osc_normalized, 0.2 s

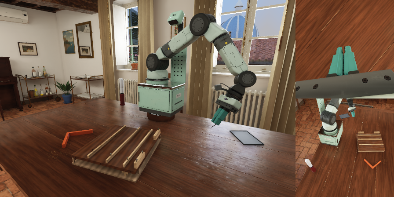R 186 401 122, 39 -38 -84, -65 -76 4, 6. Camera 928 534 406, -80 -55 -24, -57 82 -1

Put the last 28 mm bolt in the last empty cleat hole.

[0.213, -0.167, 0.055, 0.152, 0.154, -0.145, 0.85]
